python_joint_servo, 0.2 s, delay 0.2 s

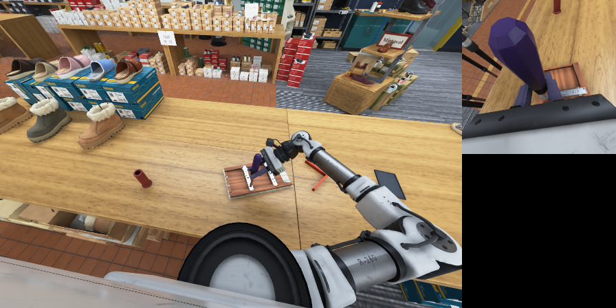R joints 76 84 -100 106 -45 79 89, 612 -22 151, -31 73 -61, 92 39 0, 27. Torso joints 665. Base. Head 9 50. Camera 246 12 693, 64 10 -77, 16 -99 0
arm.servo_j([1.331, 1.468, -1.747, 1.852, -0.788, 1.377, 1.545])
arm.gripper.move(0.027)
torso.move(0.665)
base.move(0.000, 0.000, 0.000)
head.move(0.156, 0.871)

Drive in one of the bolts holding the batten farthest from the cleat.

arm.servo_j([1.309, 1.354, -1.746, 1.620, -0.629, 1.562, 1.425])
arm.gripper.move(0.000)
